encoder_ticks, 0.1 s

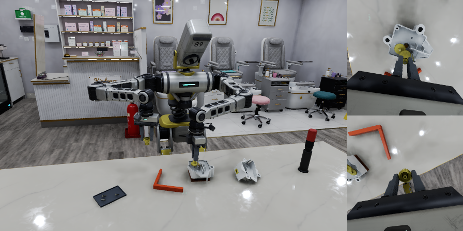R joints 84 70 -82 127 -90 93 75, 345 -265 172, 0 0 -100, -31 -95 0, 34. L joints 85 2 -94 74 -94 84 -15, 453 -54 109, 0 -1 -100, 100 5 0, 13. Torso joints 383. Base. Camera 1327 -342 645, -92 19 -34, 20 98 1
3000,2841,1115,3489,1019,3107,2904,34,3013,2075,973,2894,980,3001,1877,13,383,0,0,2048

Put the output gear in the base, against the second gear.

3000,2841,1115,3489,1019,3107,2904,24,3012,2073,971,2892,977,2999,1878,3,383,0,0,2048
